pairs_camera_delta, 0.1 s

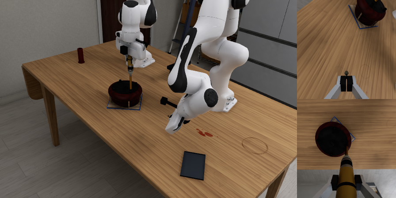R -92 -198 1396, -4 86 51, 66 41 -63, 29. L 109 86 1267, -46 33 83, 44 -72 53, 2. Camera 859, 3 -85 -53

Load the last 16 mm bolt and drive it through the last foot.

R: position x=+15 y=-20 z=-31 grip=-29 | L: position x=-31 y=-33 z=+30 rotation rx=+4.7 ry=-3.1 rz=+16.6 grip=-2
